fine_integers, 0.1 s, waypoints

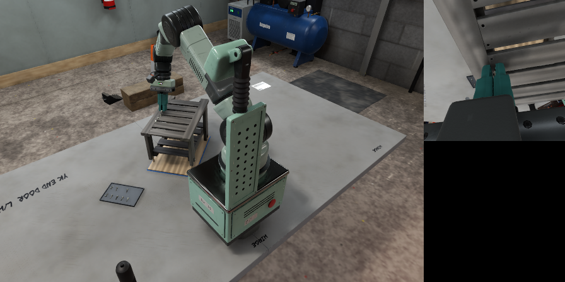R 498 -22 986, -21 25 -94, -78 -62 1, 6. Camera -491 473 1644, 63 -48 -61, -62 -79 -2
49791,-2191,98640,-26755,12901,4559,577

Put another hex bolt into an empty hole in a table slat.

49792,-2215,98436,-26773,12898,4476,3
